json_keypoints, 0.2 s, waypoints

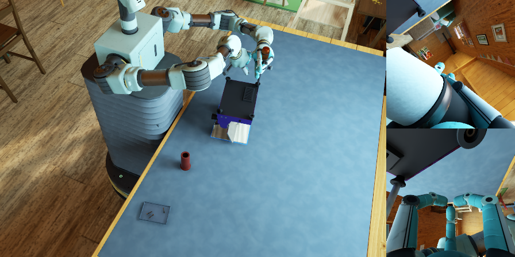R 477 243 994, 23 53 -82, -63 72 29, 14, tips 0 -15 133, 13 7 133, -12 8 132. L 576 111 1107, 23 -97 -2, 97 23 2, 26, tips 0 -21 139, 16 -15 156, -17 -9 156. Base. Camera 718 -947 2034, -24 57 -79, 92 40 1
{"right": {"points": [449.0, 179.5, 1092.5, 487.2, 230.8, 989.6, 465.8, 255.0, 999.2], "thumb": [0.0, -15.1, 132.5], "index": [12.9, 7.4, 132.5], "middle": [-12.5, 7.8, 132.1]}, "left": {"points": [547.7, 227.9, 1109.0, 598.1, 116.6, 1107.0, 553.6, 105.9, 1106.2], "thumb": [0.0, -21.2, 139.4], "index": [16.1, -14.5, 156.4], "middle": [-17.3, -9.5, 156.4]}, "base": [0.0, 0.0, 0.000]}

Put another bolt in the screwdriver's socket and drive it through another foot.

{"right": {"points": [449.4, 179.5, 1092.3, 487.7, 230.7, 989.4, 466.3, 255.0, 999.0], "thumb": [0.0, -15.3, 132.5], "index": [12.6, 7.8, 132.5], "middle": [-12.6, 7.8, 132.1]}, "left": {"points": [548.1, 226.5, 1103.4, 601.2, 115.8, 1103.5, 550.9, 103.8, 1103.0], "thumb": [4.0, -43.7, 119.4], "index": [13.1, -1.5, 154.4], "middle": [-11.8, 7.1, 149.5]}, "base": [0.0, 0.2, 0.000]}
